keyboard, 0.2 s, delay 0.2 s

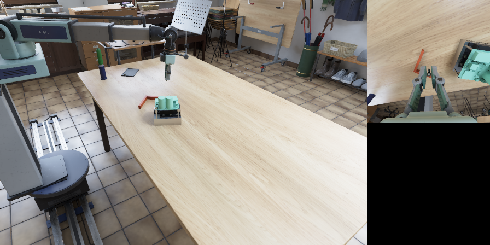R -88 505 1228, -11 99 1, 26 4 -96, 11. Base. Camera 1428, 0 55 84, 100 -1 0

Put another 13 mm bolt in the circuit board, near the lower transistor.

> d10 s18 e7 j2 x3
